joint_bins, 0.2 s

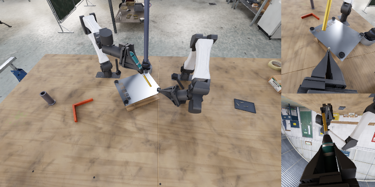R joints 36 -29 126 4 53 -22, 291 -21 283, 28 95 -16, -94 23 -26, 33. L joints 6 19 103 74 32 63, 334 106 154, -23 -83 -51, -93 33 -13, 2. Camera 806 51 719, -62 -8 -78, -8 100 -4

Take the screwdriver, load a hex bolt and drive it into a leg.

136 133 131 117 127 126 79 128 128 128 128 128 127 0
